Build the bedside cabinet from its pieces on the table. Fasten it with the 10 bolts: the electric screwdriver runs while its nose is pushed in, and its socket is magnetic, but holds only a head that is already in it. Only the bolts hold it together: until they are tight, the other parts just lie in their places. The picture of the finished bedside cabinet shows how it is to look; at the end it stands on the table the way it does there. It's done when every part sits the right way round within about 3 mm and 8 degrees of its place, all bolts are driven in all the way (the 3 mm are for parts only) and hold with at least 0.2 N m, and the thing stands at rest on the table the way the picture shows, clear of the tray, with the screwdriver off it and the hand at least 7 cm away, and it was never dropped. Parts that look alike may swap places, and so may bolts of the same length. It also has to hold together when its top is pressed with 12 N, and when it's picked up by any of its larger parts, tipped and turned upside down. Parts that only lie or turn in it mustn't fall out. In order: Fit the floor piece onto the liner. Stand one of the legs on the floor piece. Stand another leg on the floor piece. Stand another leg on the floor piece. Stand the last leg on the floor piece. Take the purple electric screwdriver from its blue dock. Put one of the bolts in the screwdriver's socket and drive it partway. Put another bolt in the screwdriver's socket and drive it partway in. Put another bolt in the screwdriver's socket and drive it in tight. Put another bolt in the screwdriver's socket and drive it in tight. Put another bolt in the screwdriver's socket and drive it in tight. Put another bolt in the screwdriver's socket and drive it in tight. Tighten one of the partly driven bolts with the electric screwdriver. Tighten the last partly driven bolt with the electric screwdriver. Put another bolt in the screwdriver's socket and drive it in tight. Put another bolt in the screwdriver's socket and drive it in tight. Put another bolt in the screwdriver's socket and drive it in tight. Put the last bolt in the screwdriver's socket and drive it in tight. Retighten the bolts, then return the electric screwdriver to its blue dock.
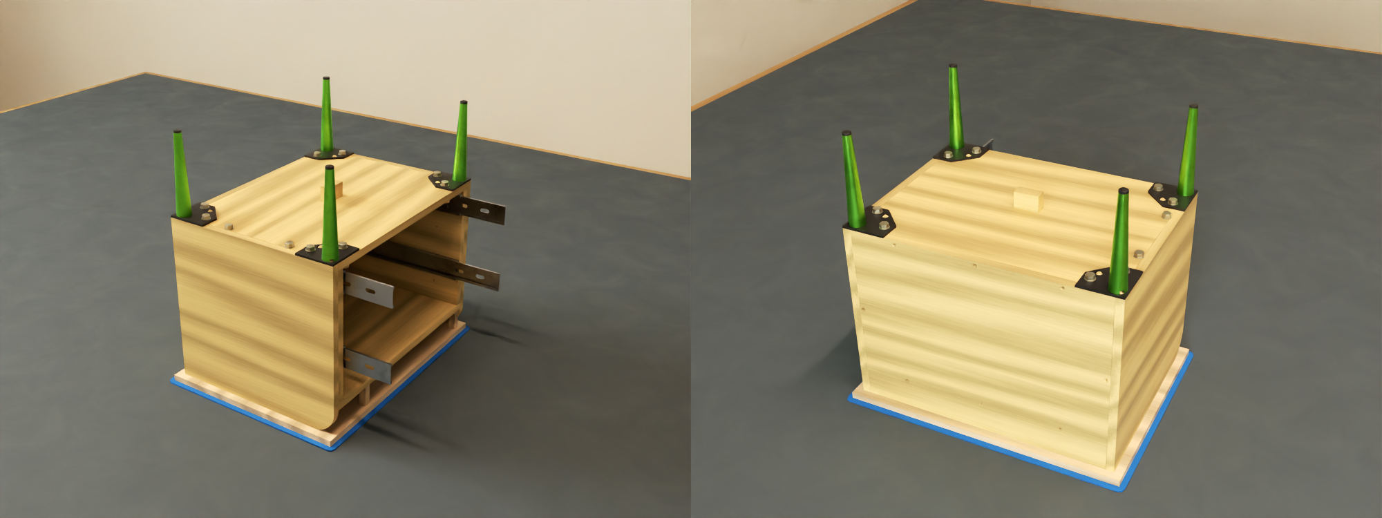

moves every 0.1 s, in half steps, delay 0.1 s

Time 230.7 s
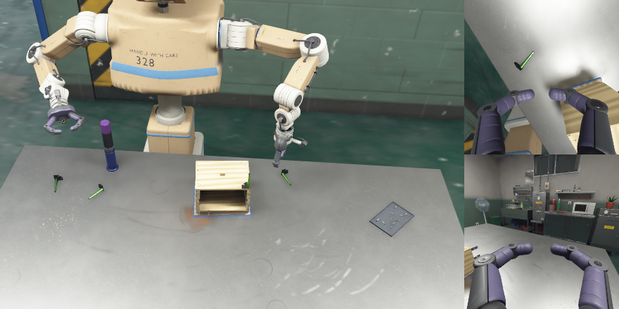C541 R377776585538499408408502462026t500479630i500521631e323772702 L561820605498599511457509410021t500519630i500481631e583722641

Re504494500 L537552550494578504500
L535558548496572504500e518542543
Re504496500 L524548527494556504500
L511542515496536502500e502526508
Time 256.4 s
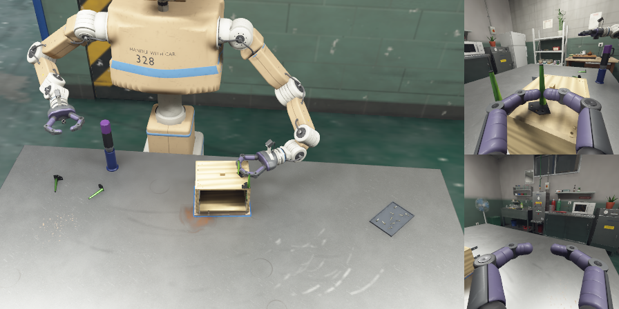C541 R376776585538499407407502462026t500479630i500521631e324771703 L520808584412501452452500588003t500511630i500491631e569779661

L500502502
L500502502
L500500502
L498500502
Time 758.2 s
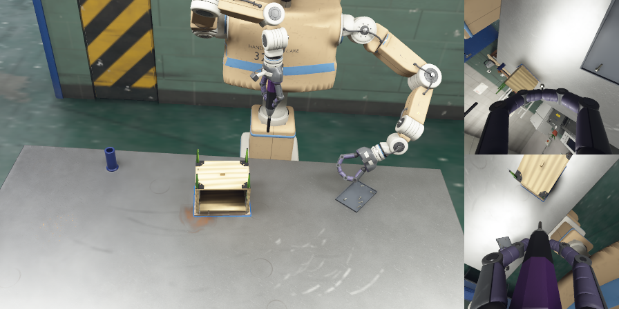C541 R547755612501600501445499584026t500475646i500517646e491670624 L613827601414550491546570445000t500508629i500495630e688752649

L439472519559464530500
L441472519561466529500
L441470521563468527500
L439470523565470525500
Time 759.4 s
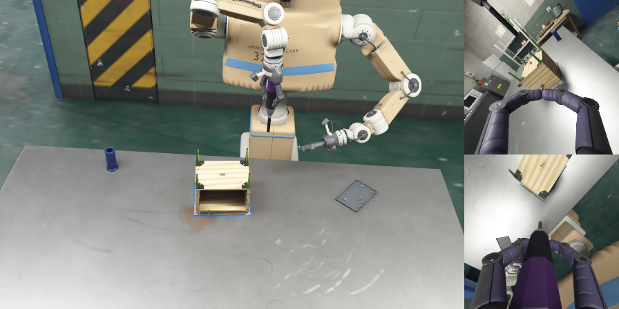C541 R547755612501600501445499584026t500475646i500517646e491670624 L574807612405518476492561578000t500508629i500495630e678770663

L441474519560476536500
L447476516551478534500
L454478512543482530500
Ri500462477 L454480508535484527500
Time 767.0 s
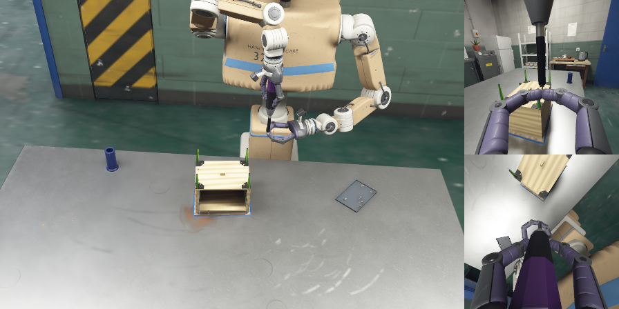C541 R547755612501600501445500584026t500475646i500517646e492670624 L545789610406501467467499594000t500507630i500495630e655786668

L498496502500496498500
hold
L498496502
L498496502498498500500
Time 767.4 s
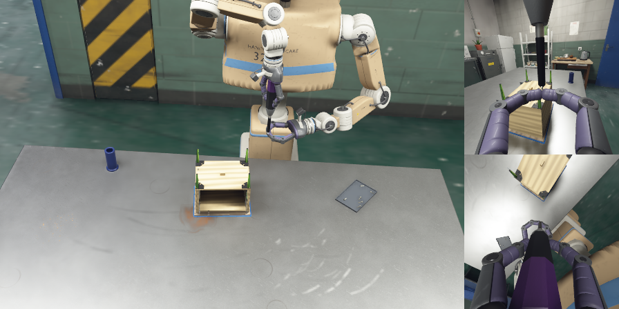C541 R547755612501600501445500584026t500475646i500517646e492670624 L545789610406501465465499594000t500507630i500495630e655786669

hold
L500498504500498500500
L498496504500498500500
L498494502500496500500
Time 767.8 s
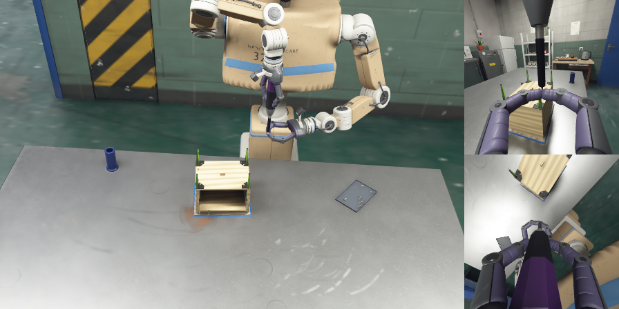C541 R547755612501600501445500584026t500475646i500517646e492671624 L545789610407501464464500593000t500507630i500495630e654786670

L498494502
hold
L498496502500498500500
hold
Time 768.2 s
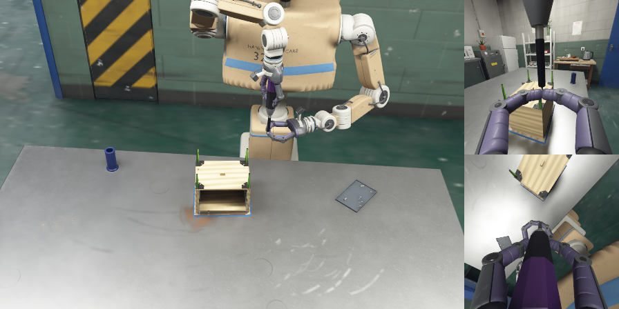C541 R547755612501600501445500584026t500475646i500517646e492670624 L545788610407501462462500593000t500507630i500495630e654786671

L498496502500496500500
L500498502
hold
L500498502500498500500
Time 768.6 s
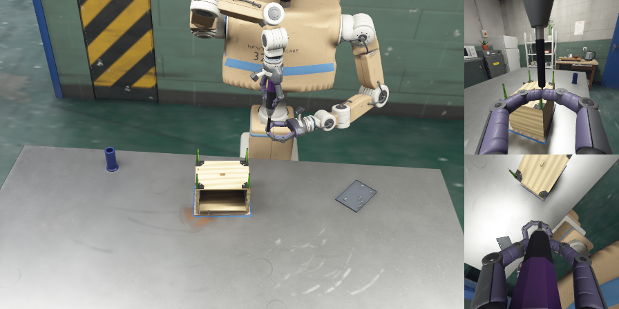C541 R547755612501600501445500584026t500475646i500517646e492670624 L545788610408501460460499592000t500507630i500495630e654787672

hold
L498496502500498500500
L498498502
L498502502498502500500
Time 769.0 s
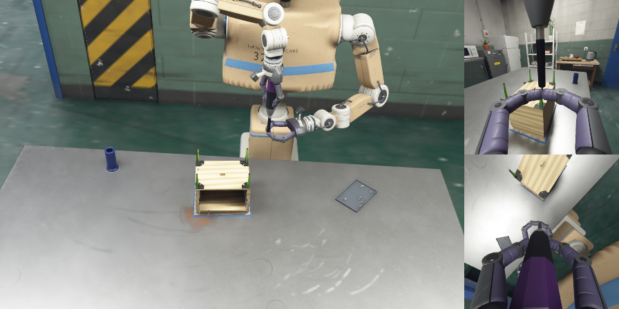C541 R547755612501600501445500584026t500475646i500517646e492670624 L545788610409501459459499591000t500507630i500495630e653787673

L498508502500508500500
L500518502500508500500
L500522502i500505497
L498514502500502500500
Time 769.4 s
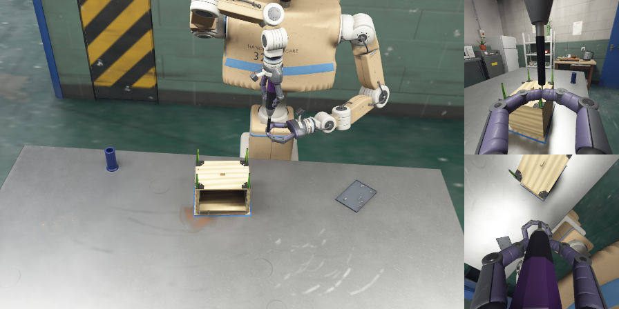C541 R547755612501600501445500584026t500475646i500517646e492671624 L545790610407501462462499593000t500507629i500495630e654787671

L498504504
L498500502
hold
Le471510525
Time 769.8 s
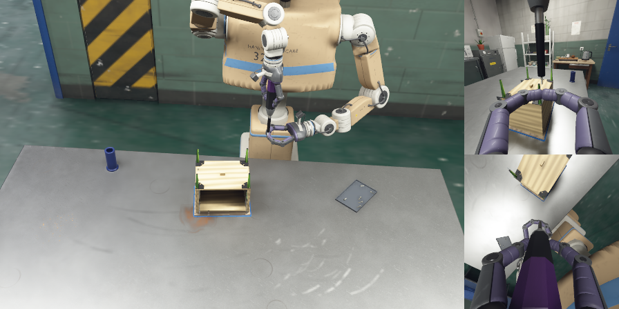C541 R547755612501600501445500584026t500475646i500517646e492670624 L545793610407501463463499593000t500507629i500495630e654787671

hold
hold
hold
hold
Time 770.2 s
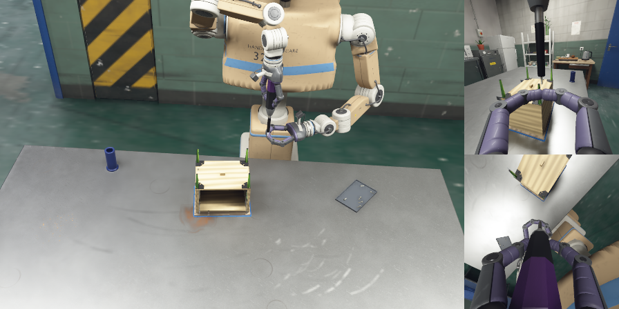C541 R547755612501600501445500584026t500475646i500517646e492670624 L545793610407501463463499593000t500507629i500495630e650788674

hold
hold
hold
hold
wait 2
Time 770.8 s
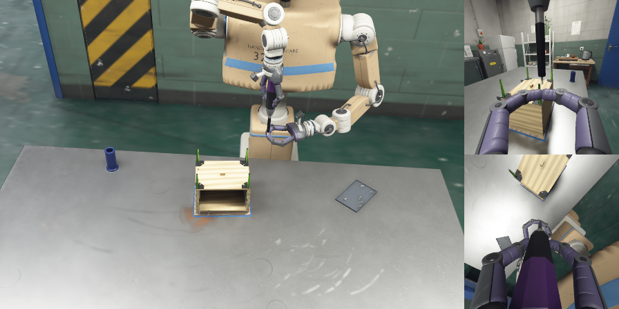C541 R547755612501600501445500584026t500475646i500517646e492670624 L545793610407501463463499593000t500507629i500495630e650788674

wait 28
R494492500500498500500 L508500506i500504498
R484486493500494500500 L529502513t500500499i500501499
R465484477500488500500 L553508518t500504500i500495500
R444490460500480498500 L575514519t500505501i500493501
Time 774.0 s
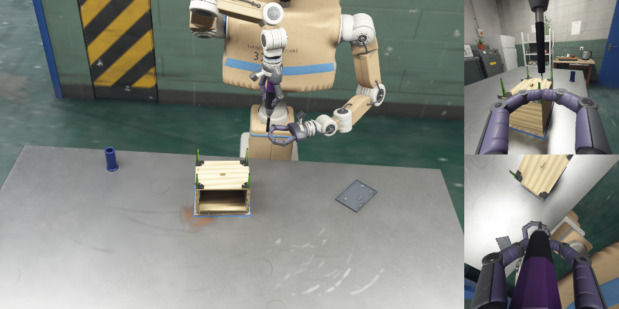C541 R546755611501600502444499583026t500475646i500517646e491670624 L548793611407501463463499593000t500507629i500495630e652787675

R426500447500474500500 L586522508t500505501i500492501
R415504440498472500500 L590530494
R409504436498470500500 L593538482t500503500i500496500
R411504438498468500500 L595540474498502498500
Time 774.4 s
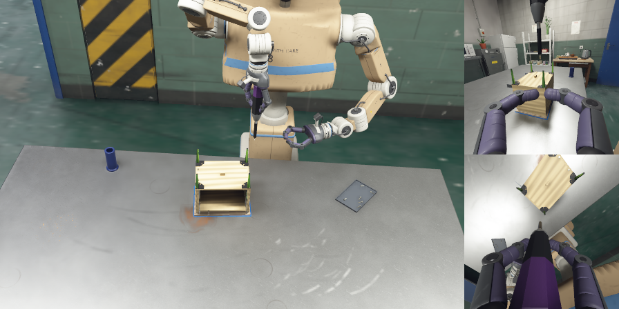C541 R533755601501600502431500572026t500475646i500517646e481670625 L565798612407501463463499593008t500512630i500488631e664781679

R411506440498468500500e472502503 L593538470488508491500
R413506438498470500500 L587536470471522473500
R411504436498470500500 L585534470454532460500
R413504438498470500500e490518488 L581532471444536456500
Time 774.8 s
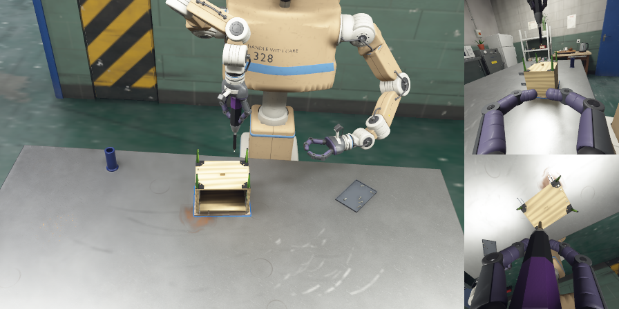C541 R514757588502600502417500556026t500475646i500517646e474671625 L584806607405506469470511595012t500514630i500486631e674775671

R415508440498468502500 L583534472436538457500
R422514445498468502500e497532476 L585534474430538459500
R434524455498470500500 L587532476426540461500
R451540468500472500500e495546470 L581532477428540461500
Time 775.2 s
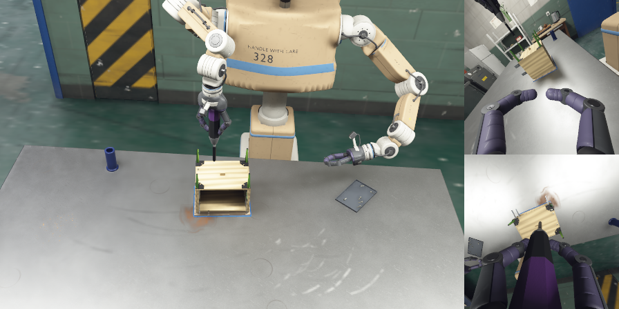C541 R497759575501600502407500536026t500475646i500517646e472675622 L601815602404525487503555583012t500514630i500486631e682764654

R467552479500474500500 L577530475432542459500
R484556491498478500500 L575528477440546452500
R492550498498484500500e491540480 L567522479448548446500
R496544504498486500500 L559520483455550440500
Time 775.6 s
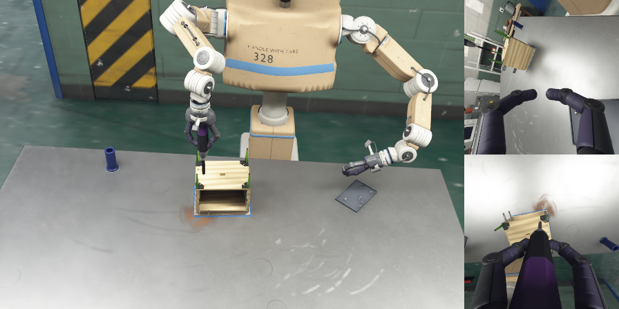C541 R489770569501600502402501519026t500475646i500517646e470684618 L618824598412547497542580543012t500514630i500486631e684754642

R496532506500490500500 L549518486465550435500
R498514506 L541516486475550429500
R500500504 L534518489485550423500
L526524489491548420500
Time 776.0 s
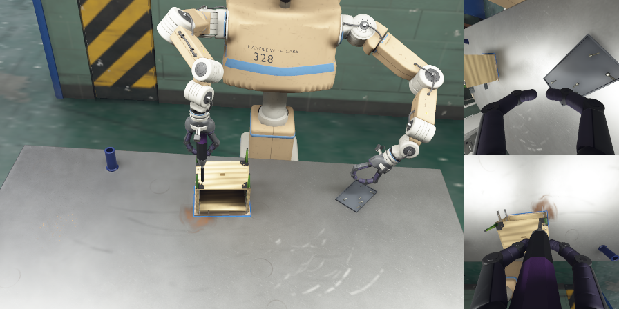C541 R489777569501600502401500512026t500475646i500517646e468689616 L631830594440580507580560503012t500515630i500486631e683745634

L514532491495544424500e416492413
L502538496497534434500e406496418
L498534498498524452500
L496518500499514474500
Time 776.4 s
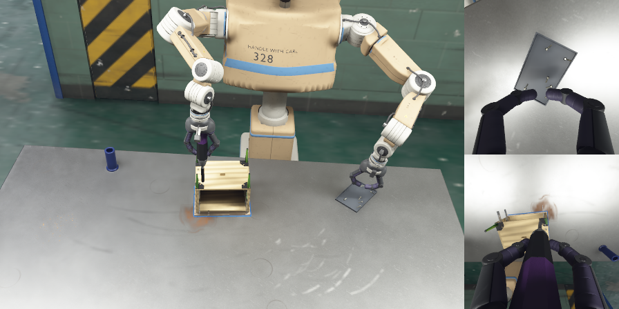C541 R489777569501600502401500512026t500475646i500517646e468688615 L638836592489598514596514474012t500515630i500485631e670743619

L496504504500504490500
hold
hold
hold
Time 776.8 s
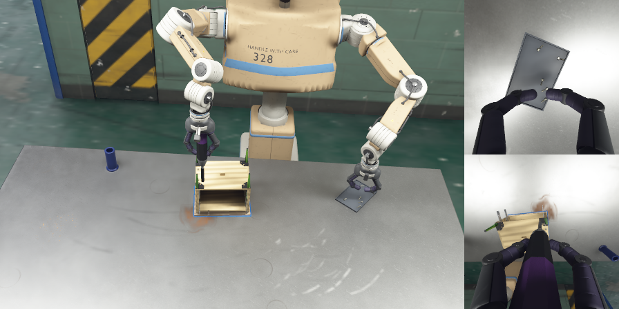C541 R489777569501600502401500512026t500475646i500517646e468688616 L638839592502599513595503469012t500515630i500485631e664743615

hold
hold
hold
hold
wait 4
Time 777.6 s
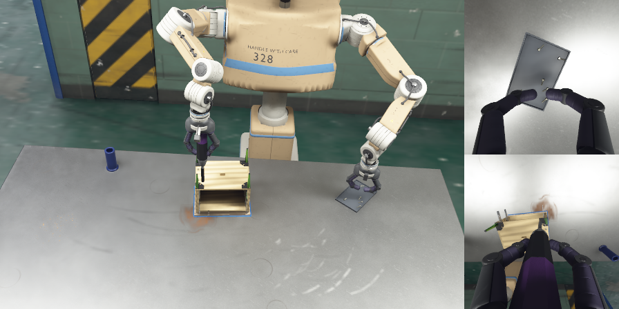C541 R489777569501600502401500512026t500475646i500517646e468689616 L638839592502599513595503469012t500515630i500485631e664743615

hold
hold
hold
hold
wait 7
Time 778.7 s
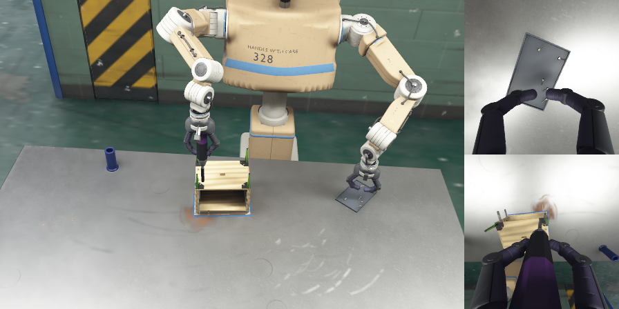C541 R489777569501600502401500512026t500475646i500517646e468689616 L638839592502599513595503469012t500515630i500485631e664743615

hold
hold
hold
hold
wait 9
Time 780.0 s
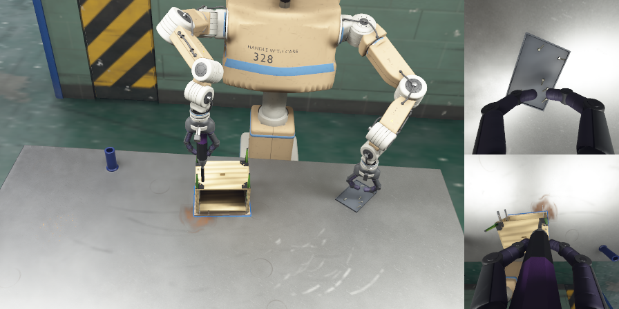C541 R489777569501600502401500512026t500475646i500517646e468689616 L638839592502599513595503469012t500515630i500485631e664743615

hold
hold
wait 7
R498498504
R498502504
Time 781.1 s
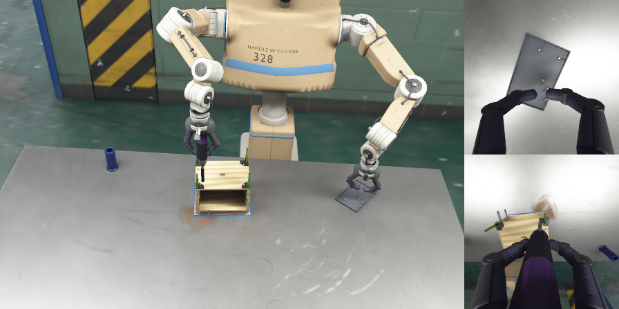C541 R489777569501600502401500512026t500475646i500517646e468689616 L638839592502599513595503469012t500515630i500485631e664743615

R498506506
R498508506
R498506506
R498502504
